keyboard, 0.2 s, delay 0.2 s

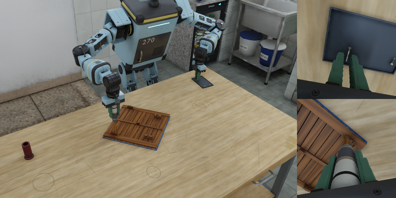R -158 977 1256, 2 100 -1, -82 1 -57, 31. L 389 1115 1891, 0 100 0, 45 0 -89, 12. Base. Camera 1143, 1 57 82, 100 -3 0

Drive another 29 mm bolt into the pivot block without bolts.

R> x30
